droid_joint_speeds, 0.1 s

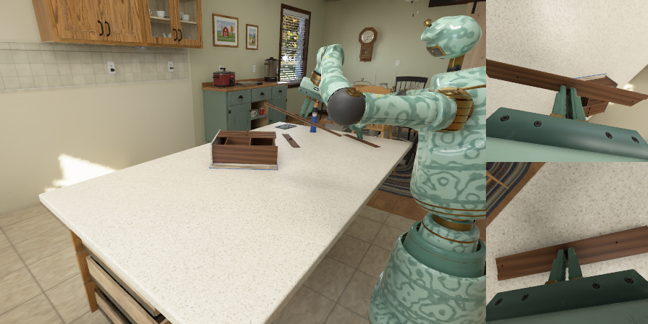R joints 90 53 -96 50 -139 105 93, 528 -588 784, -24 -35 -91, -82 57 1, 7. L joints 106 57 -66 117 130 -127 -146, 513 265 1055, 37 0 -93, 86 37 35, 7. Torso joints 231. Base. Camera 66 1185 1240, 58 -73 -35, -78 -62 0

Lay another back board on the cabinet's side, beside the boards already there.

[0.29, 0.18, -0.10, 0.41, -0.13, 0.29, -0.07, 1.00, 0.00, 0.00, 0.00, 0.00, 0.00, 0.00, 0.00, 1.00, 0.000, 0.000, 0.000, 0.00]
